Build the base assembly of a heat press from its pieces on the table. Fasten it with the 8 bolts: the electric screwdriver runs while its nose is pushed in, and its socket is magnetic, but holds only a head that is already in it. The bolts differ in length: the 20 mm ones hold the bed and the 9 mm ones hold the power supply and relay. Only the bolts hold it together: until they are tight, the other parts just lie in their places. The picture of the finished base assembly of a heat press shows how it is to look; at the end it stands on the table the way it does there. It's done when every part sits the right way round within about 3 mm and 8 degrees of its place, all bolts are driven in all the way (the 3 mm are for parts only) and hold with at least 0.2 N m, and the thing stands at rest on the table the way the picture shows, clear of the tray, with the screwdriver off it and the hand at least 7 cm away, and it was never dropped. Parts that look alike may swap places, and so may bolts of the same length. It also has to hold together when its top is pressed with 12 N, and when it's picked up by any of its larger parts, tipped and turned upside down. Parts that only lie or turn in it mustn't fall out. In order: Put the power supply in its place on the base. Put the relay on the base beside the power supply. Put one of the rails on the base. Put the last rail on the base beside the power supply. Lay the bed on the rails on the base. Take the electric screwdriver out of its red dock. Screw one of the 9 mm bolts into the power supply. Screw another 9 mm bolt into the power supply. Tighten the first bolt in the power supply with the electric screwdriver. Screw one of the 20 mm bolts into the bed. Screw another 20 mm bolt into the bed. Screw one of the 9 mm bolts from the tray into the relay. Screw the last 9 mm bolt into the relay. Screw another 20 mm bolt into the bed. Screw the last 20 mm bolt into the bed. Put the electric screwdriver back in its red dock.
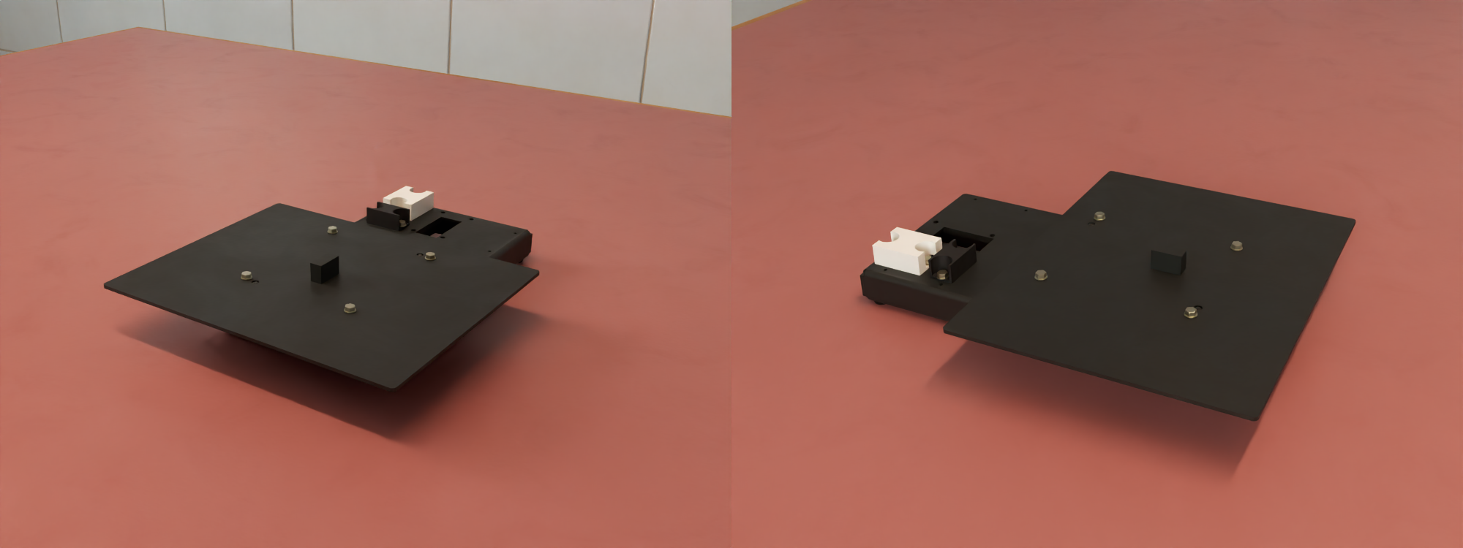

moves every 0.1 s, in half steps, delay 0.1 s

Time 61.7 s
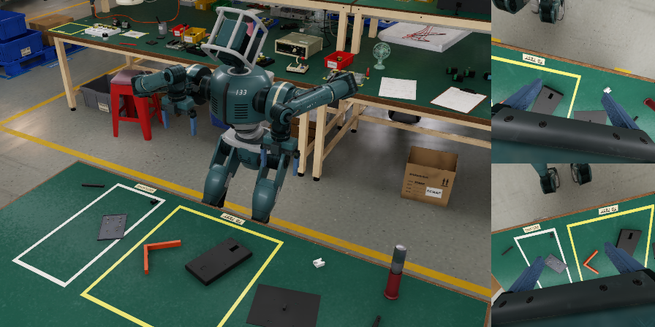C532 R438713645500600500587500451110e396691699 L527734610500600500587500451110e586675657

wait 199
L499502497498498503500
L496504495494498506500
L494504494493496507500e509502508
L492504490491496511500
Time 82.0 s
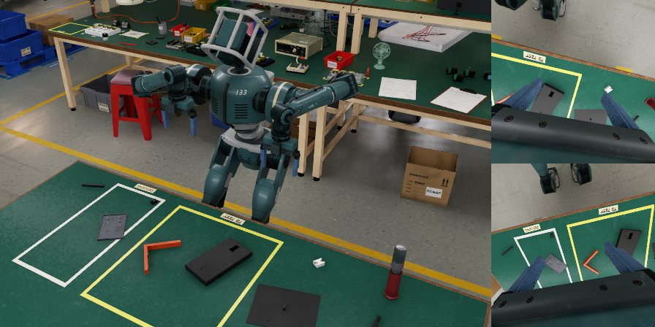C532 R438713645500600500587500451110e396691699 L526735609497600497588502453110e587675658

L489506488488494514500e514502512
L487508487486494517500
L483504486482494520500e521508516
L481504485482494524500e523510520
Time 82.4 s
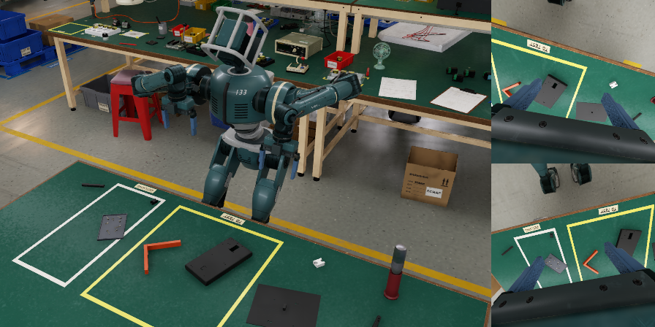C532 R438713645500600500587500451110e396691699 L523736607485598486589507456110e591677660

L477500485481492526500
L472498481479494529500e526520519
L468492479476496532500e527520520
L465484477471498536500e530526520
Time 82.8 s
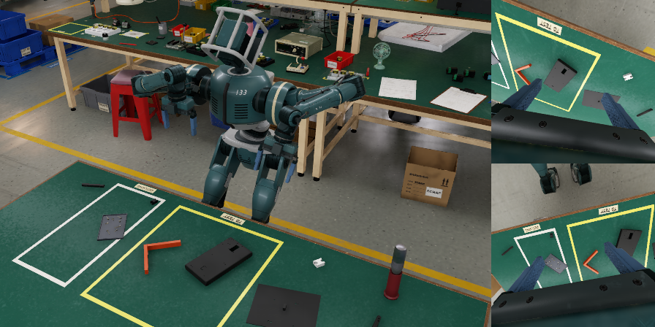C532 R438713645500600500587500451110e396691699 L518735603466590471589519458110e596681664

L462476475466502537500e531532518
L461466472461506537500e530538517
L460452469454510537500e528542516
L463438469445516536500
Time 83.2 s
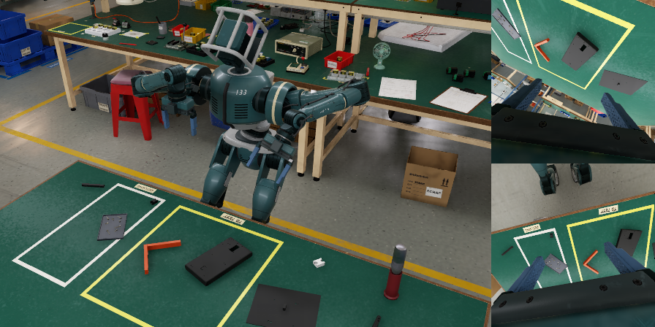C532 R438713645500600500587500451110e396691699 L510728597444566450580529448110e602688668

L465428473437522530500
L467424481433524523500
L468424494431524517500
L467428507429528513500
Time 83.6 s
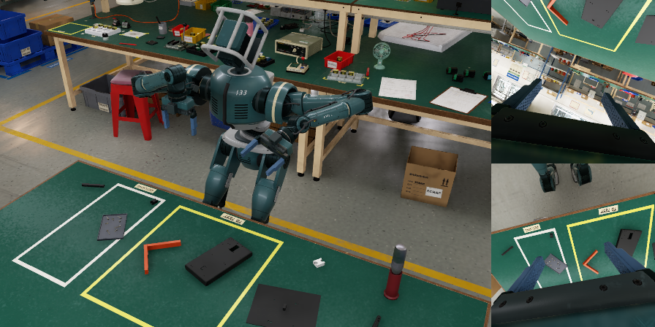C532 R438713645500600500587500451110e396691699 L503713593425527439565511425110e606698669

L465432520429530511500
L463438535429532506500
L458446554427534502500
L456458571425538501500e495542482
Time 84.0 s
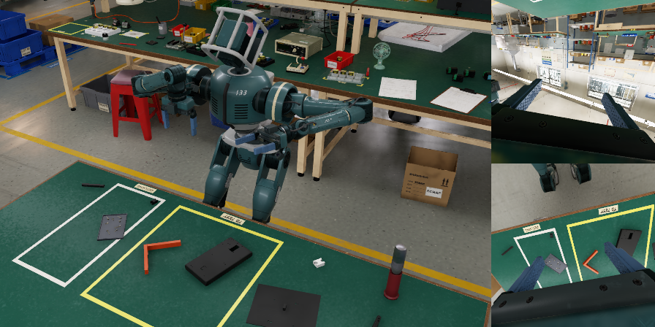C532 R438713645500600500587500451110e396691699 L495700600412494453546470416110e606706667

L453472586426542499500
L454490599426544497500
L456506607425546494500e486532474
L462524613427546491500e483526472
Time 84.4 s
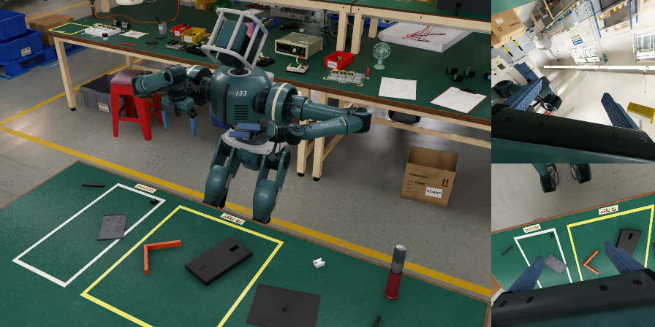C532 R438713645500600500587500451110e397691699 L485696620402481491520427435110e604714662

L467542612428548486500e480522472
Re503506499 L475562611429550484500e478520469
L484576602431550481500
L493590603424556477500e473510465
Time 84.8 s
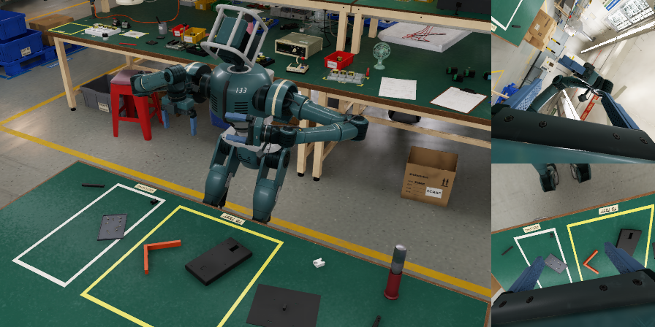C532 R438714645500600500587500451110e396691698 L479708642405497530495403475110e600719656

L503598586425554475500
L513604561434548473500e474498471
Re503504502 L521606540438544471500
L528600523439542469500e474492471
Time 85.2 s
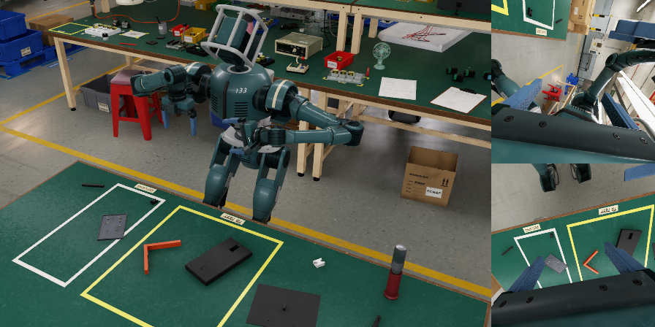C532 R438713645500600500587500451110e396690699 L481729657424536554477407530110e594720649

L532598506443538467500
L535584490444536468500e475478476
Re503504499 L540582479449532469500
L541570467450528470500e477482480
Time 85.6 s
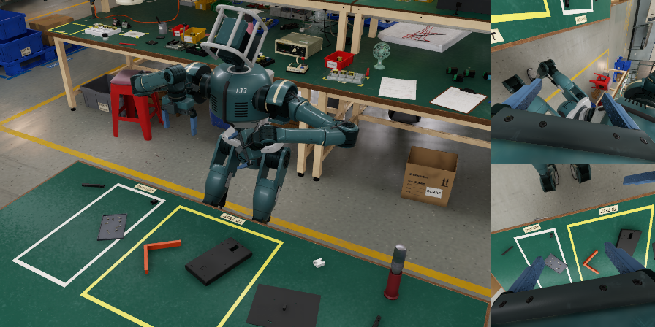C532 R438713645500600500587500451110e396690699 L489748656451572549472434569110e588718644

L541558460453526469500
L538540453455522470500e478472483
L538536453459518471500
L535524451463516473500
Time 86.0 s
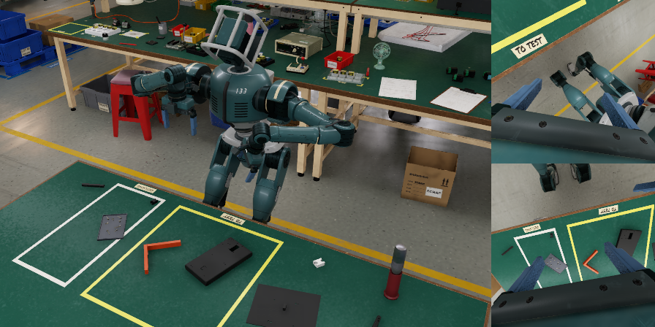C532 R438713645500600500587500451110e396690699 L497758646476593528474466590110e584714641

L531518453468514476500e483484489
Re504506501 L526510457473512480500
L521506464476508482500e488484492
Re506506502 L520504470479506484500
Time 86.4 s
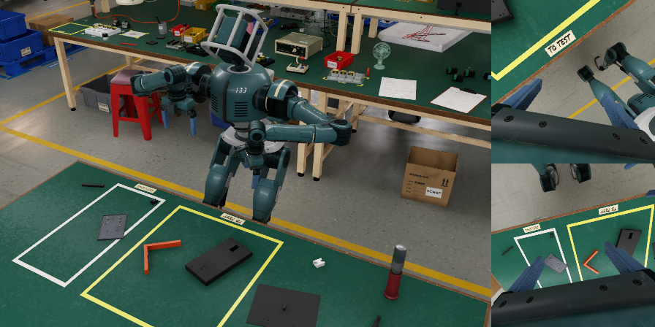C532 R438714645500600500587500451110e396691698 L503762637493599510479489597110e581712639

L514498475483506489500e492482497
L511500483489504491500
L506496487
L502500497497500498500
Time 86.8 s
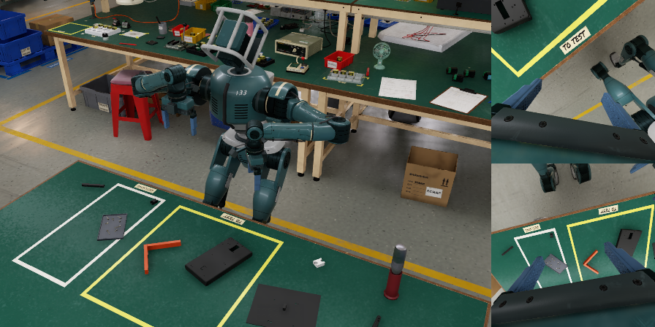C532 R438713645500600500587500451110e396691699 L505761633500600501481499598110e580710638

hold
L500500500500500500500
hold
hold
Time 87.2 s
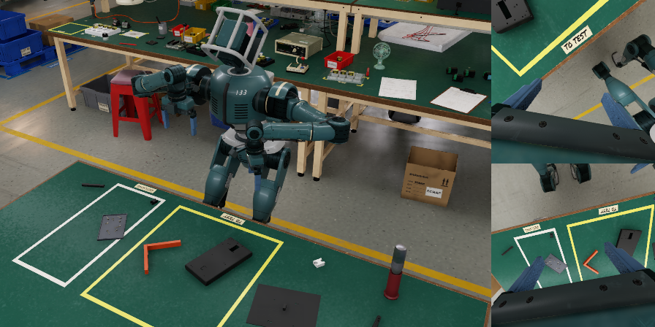C532 R438713645500600500587500451110e396691699 L505761633500600500481500598110e580710638

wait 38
B501502500
B504506500
B507511500
B510516500
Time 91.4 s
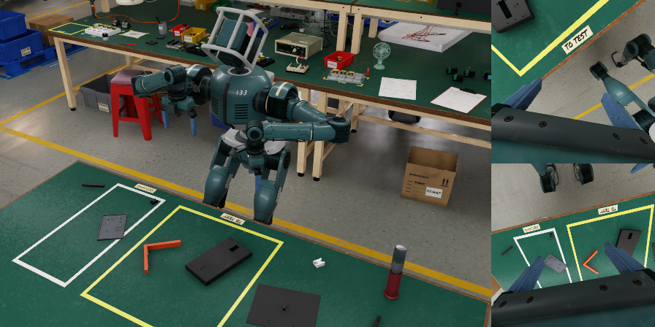C532 R438713644500600500587500451110e398691696 L506761632500600500481500598110e581710636

B512520500
B515524500
B518528500
B520532500
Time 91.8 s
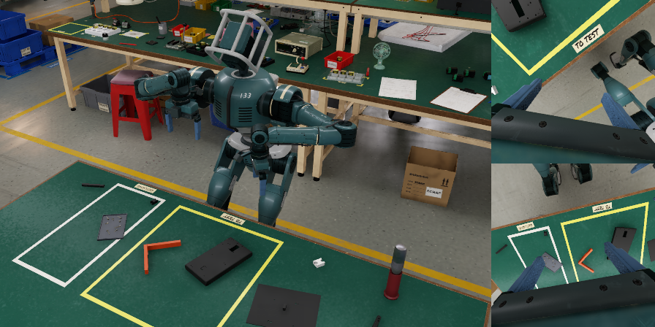C532 R444713634500600500587500451110e403691686 L511761623500600500481500598110e587710626

B521534500
B522536500
B523537500
B524538500
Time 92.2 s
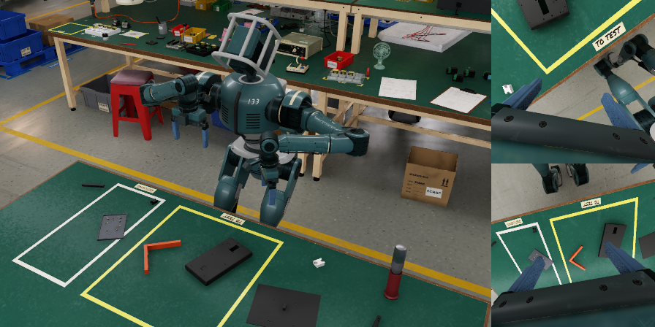C532 R452713619500600500587500451110e412691671 L520761607500600500481500598110e596710610

B524539500
B523538500
B523537500
B522536500
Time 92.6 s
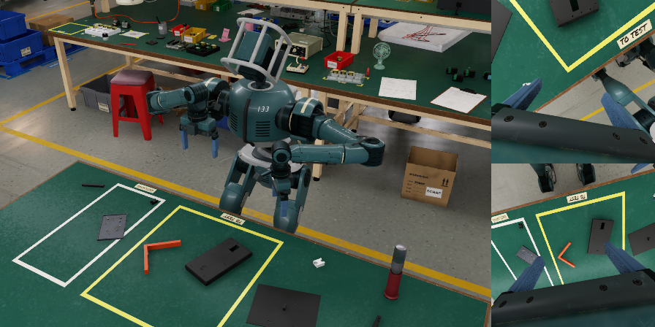C532 R461713602500600500587500451110e421691654 L529761591500600500481500598110e605710594

B521534500
B519531500
B517527500
B515524500
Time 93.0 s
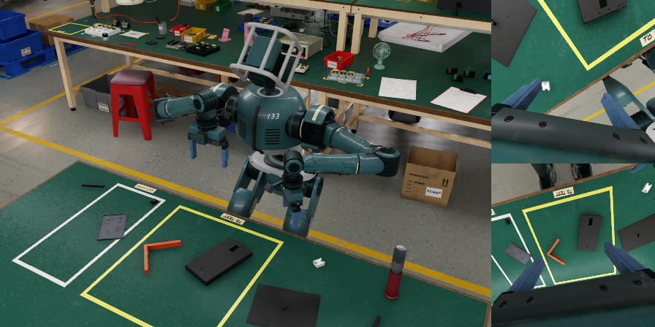C532 R469713588500600500587500451110e429691640 L537761576500600500481500598110e613710580

B513520500
B510516500
B506511500
B503506500
